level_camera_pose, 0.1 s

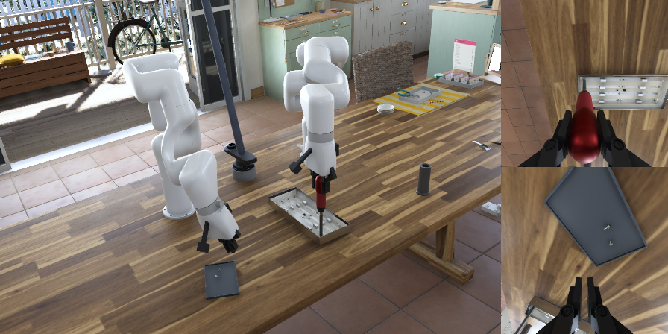R -132 832 1121, 29 95 8, -84 21 50, 8. L 154 701 1219, -1 100 0, -50 -1 87, 35. Camera 920, -4 46 89, 100 8 0
R467708530529595508416521550008 L539675555499600500450499587035

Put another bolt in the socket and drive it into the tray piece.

R464708527524597506431513571009 L539675555499600500450499587000
